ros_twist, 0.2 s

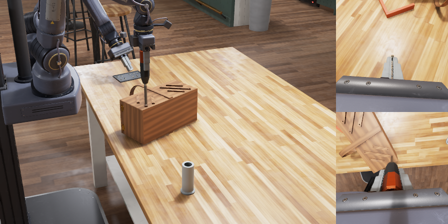R 378 -308 1077, 0 0 -100, 0 -100 0, 32. L 464 240 860, 32 -55 -77, -91 -39 -10, 2. Base. Camera -82 -1859 1673, 30 85 -44, 94 -34 -1

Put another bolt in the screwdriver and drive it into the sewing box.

right_twist: {linear: {x: 0.003, y: -0.003, z: -0.004}, angular: {x: 0.00, y: 0.00, z: 0.00}}
right_gripper: {position: 0.001}
left_twist: {linear: {x: -0.045, y: -0.206, z: 0.100}, angular: {x: -1.01, y: -0.34, z: 0.15}}
left_gripper: {position: 0.000}
cmd_vel: {linear: {x: 0.000, y: 0.000}, angular: {z: 0.00}}
